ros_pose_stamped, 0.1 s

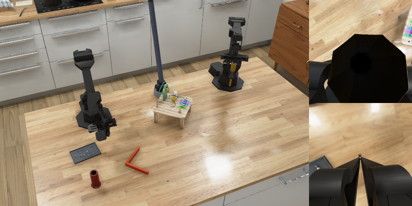R 302 -443 60, -8 27 -96, 26 94 24, 2. L 302 310 272, 19 -12 -97, -56 -83 0, 28. Camera 1589 -671 1310, -73 28 -63, 37 93 -1
right_pose: {position: {x: 0.3017, y: -0.4429, z: 0.0602}, orientation: {x: -0.123, y: -0.982, z: -0.129, w: 0.059}}
right_gripper: {position: 0.0017}
left_pose: {position: {x: 0.3020, y: 0.3098, z: 0.2720}, orientation: {x: 0.950, y: -0.289, z: 0.109, w: 0.031}}
left_gripper: {position: 0.0275}

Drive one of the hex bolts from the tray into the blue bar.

right_pose: {position: {x: 0.3002, y: -0.3979, z: 0.0694}, orientation: {x: -0.158, y: -0.968, z: -0.170, w: 0.095}}
right_gripper: {position: 0.0000}
left_pose: {position: {x: 0.3020, y: 0.3098, z: 0.2719}, orientation: {x: 0.950, y: -0.289, z: 0.109, w: 0.031}}
left_gripper: {position: 0.0226}
